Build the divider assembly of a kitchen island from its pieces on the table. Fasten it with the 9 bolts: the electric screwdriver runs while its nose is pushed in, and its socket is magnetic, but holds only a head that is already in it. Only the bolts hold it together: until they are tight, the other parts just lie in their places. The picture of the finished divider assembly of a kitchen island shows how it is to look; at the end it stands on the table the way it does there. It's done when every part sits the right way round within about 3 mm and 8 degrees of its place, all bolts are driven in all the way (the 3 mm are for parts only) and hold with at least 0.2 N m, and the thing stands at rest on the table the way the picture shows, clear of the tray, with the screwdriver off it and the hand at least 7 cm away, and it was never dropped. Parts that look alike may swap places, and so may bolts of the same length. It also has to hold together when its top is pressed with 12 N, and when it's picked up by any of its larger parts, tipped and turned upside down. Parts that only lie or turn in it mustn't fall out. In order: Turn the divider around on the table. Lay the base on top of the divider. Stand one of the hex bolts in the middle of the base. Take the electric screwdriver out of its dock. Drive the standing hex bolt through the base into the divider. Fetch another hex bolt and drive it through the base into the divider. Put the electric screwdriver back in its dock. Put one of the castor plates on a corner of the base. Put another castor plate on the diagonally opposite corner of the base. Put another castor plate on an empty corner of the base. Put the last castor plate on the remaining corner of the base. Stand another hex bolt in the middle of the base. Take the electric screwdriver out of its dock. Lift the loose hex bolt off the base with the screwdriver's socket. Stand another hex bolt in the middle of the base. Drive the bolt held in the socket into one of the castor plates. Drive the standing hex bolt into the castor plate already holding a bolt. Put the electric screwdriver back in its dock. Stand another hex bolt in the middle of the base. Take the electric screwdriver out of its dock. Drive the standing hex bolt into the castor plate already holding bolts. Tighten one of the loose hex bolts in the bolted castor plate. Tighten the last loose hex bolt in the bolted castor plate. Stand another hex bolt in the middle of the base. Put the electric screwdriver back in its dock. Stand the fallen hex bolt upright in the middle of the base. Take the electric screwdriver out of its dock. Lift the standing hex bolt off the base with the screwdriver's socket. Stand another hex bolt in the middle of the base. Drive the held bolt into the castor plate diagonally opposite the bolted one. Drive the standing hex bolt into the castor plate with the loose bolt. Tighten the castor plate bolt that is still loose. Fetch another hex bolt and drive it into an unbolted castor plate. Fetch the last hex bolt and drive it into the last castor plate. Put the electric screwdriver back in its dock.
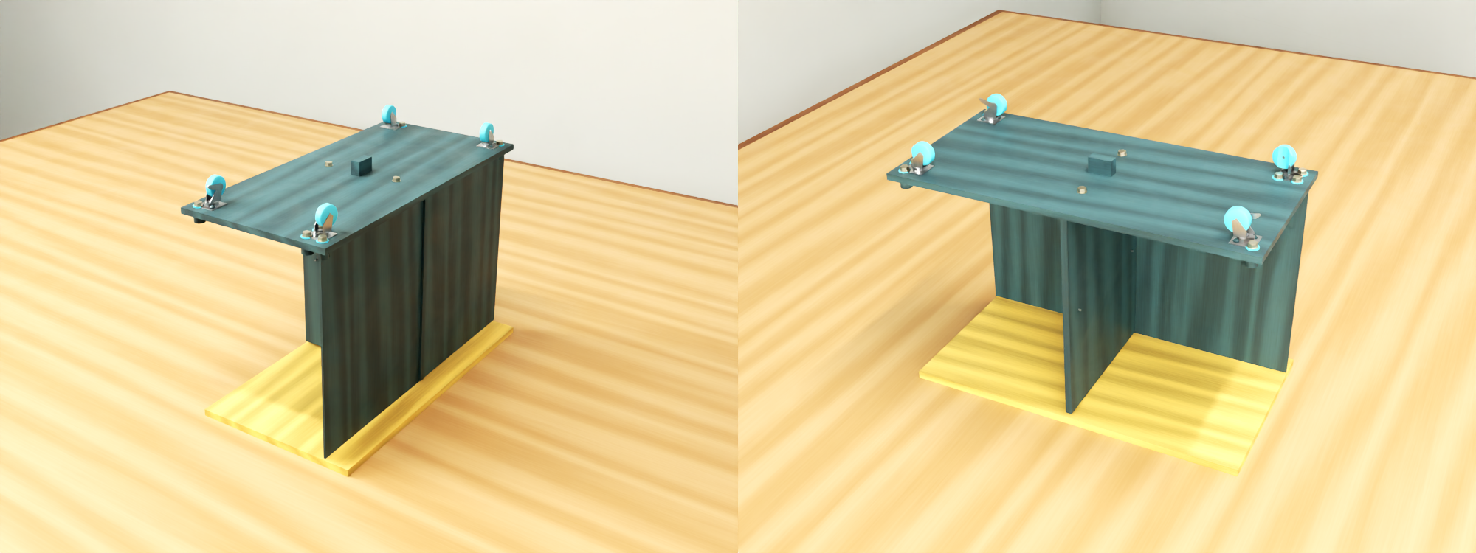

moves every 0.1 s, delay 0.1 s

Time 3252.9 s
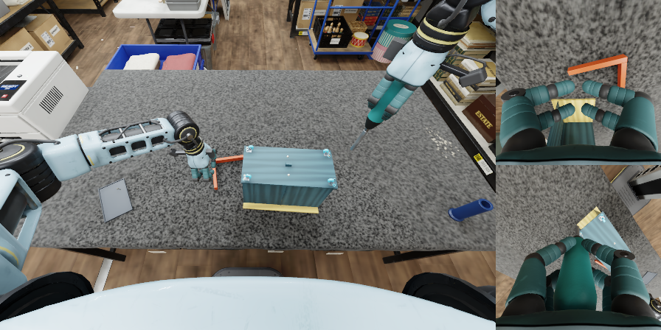C558 R570573334504600498430501429006t522490628i519512629m481505627r481492628e615542275 L463651337515599500511499599008t519512609i519488609m481488609r481512609e401572289 E500558

L431501491500505500500
L432502492500505500500
L431503493500505501500
L432504493500505501500
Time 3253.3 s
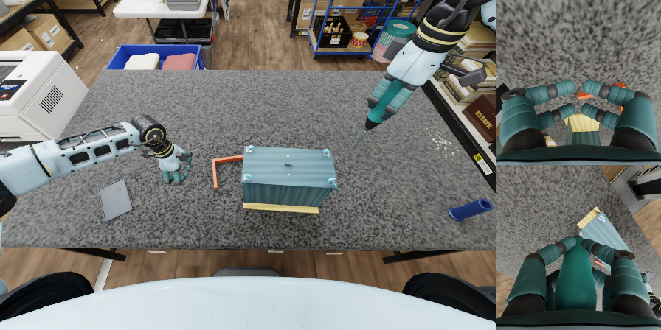C558 R570573334504600498430501429006t522490628i519512629m481505627r481492628e615542275 L441652335516599499517498599008t519512609i519488609m481488609r481512609e389569280 E500558

L432505492500504501500
L433505491500504500500
L434506491500505501500
L435509491
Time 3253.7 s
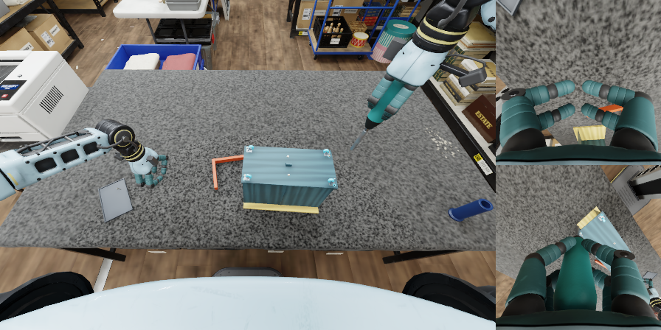C558 R570573334504600498430501429006t522490628i519512629m481505627r481492628e615542275 L420654333515599498521498598008t519512609i519488609m481488609r481512609e382566271 E500558

L436514492
L437520492500501500500
L438526492
L444529492
